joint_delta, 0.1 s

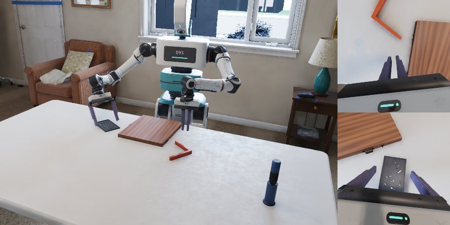R joints 7 47 4 98 -108 82 -45, 477 -364 32, 34 41 -85, 77 -64 0, 126. L joints 67 21 -66 80 -114 100 53, 523 115 70, 0 -1 -100, 2 -100 1, 16. Torso joints 327. Base. Camera 2025 326 767, -91 -19 -37, -21 98 3

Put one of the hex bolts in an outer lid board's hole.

R516510522496541530479460 B500500500
